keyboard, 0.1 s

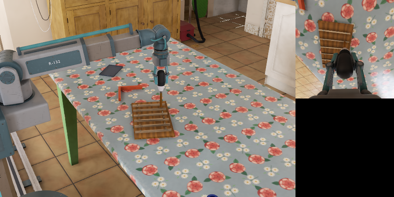R 49 739 1464, 0 100 1, 97 0 24, 36. Base. Camera 914, -1 50 87, 100 2 0

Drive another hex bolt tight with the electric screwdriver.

> q8 x16
